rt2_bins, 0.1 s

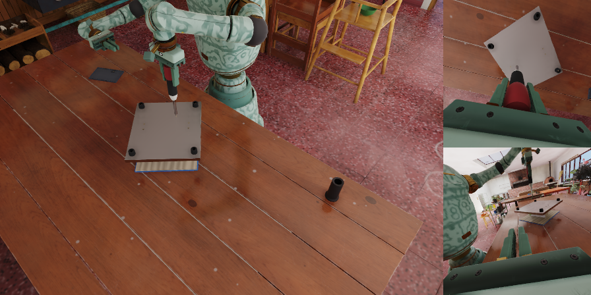R 538 -159 177, -26 96 -5, 97 26 1, 8. L 531 395 328, 0 -1 -100, 25 -97 1, 37. Base. Camera 896 1224 972, -38 -56 -74, -82 57 -1

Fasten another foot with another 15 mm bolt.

0 128 128 128 128 128 128 234 129 146 124 128 128 128 255 128 128 128
